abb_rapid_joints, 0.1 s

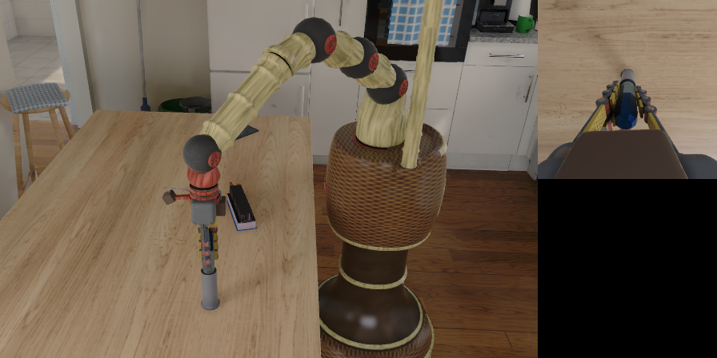R joints -52 56 0 63 0 60 -131, 516 616 147, 0 0 -100, -5 100 0, 29. Torso joints 211. Base. Camera 327 1634 944, 4 -87 -49, -100 -5 1
MoveAbsJ [-51.8,56.3,-0.3,63.4,-0.1,60.2,-131.1], vmax, fine, tool0;
g_MoveTo 29.0;
Set_torso [211.2];
Set_base [0.0,0.0,0.0];

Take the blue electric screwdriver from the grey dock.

MoveAbsJ [-51.9,55.2,-0.8,63.4,-0.2,61.8,-131.0], vmax, fine, tool0;
g_MoveTo 14.7;
Set_base [0.0,0.2,0.0];
